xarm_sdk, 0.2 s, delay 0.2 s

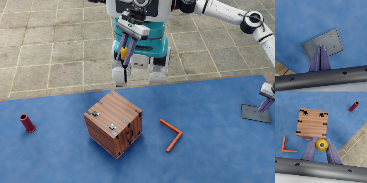R 449 -5 391, 38 -25 -89, -54 -84 0, 30. L 345 697 54, -1 -7 -100, -32 -95 7, 2. Base. Camera 1166 181 1091, -62 -11 -78, -17 98 1
right.set_servo_cartesian([449.2, -5.0, 391.1, 180.0, -27.2, -32.5])
right.set_gripper_position(198)
left.set_servo_cartesian([344.9, 697.1, 53.9, 176.1, -0.8, -18.6])
left.set_gripper_position(13)
base.move(0.0, 0.0, 0.0)

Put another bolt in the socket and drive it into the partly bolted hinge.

right.set_servo_cartesian([449.1, -4.9, 391.7, 180.0, -27.2, -32.5])
right.set_gripper_position(0)
left.set_servo_cartesian([360.6, 604.7, 84.1, 166.3, -5.0, -29.8])
left.set_gripper_position(0)
base.move(0.1, 0.0, 0.0)
